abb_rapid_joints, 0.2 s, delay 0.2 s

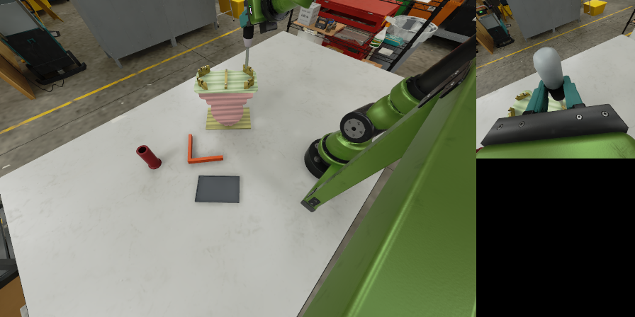R joints 17 -17 29 124 -63 33 -114, 417 16 1103, 82 -31 -48, -34 -94 2, 32. Camera 28 452 1291, 36 -36 -86, -71 -71 0
MoveAbsJ [16.9,-17.0,29.4,123.5,-63.1,33.0,-114.1], vmax, fine, tool0;
g_MoveTo 32.0;

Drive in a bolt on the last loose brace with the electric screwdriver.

MoveAbsJ [16.1,-16.4,28.6,123.8,-61.1,33.0,-115.1], vmax, fine, tool0;
g_MoveTo 22.5;
